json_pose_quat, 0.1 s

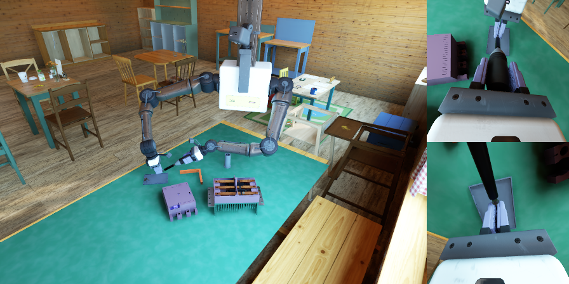R 432 -450 68, 1 26 -96, 96 28 9, 4. L 380 -292 143, 28 -84 -47, -96 -28 -7, 37. Base. Camera 1560 101 1024, -84 -16 -53, -19 98 0
{"right": {"position": [0.432, -0.450, 0.068], "rotation": [0.076, -0.588, -0.798, -0.110], "gripper": 0.004}, "left": {"position": [0.380, -0.292, 0.143], "rotation": [0.284, 0.674, -0.528, 0.431], "gripper": 0.037}, "base": [0.000, 0.000, 0.000]}

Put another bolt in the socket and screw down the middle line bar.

{"right": {"position": [0.432, -0.446, 0.070], "rotation": [0.102, -0.579, -0.798, -0.134]}, "left": {"position": [0.380, -0.292, 0.144], "rotation": [0.285, 0.673, -0.528, 0.433], "gripper": 0.000}}
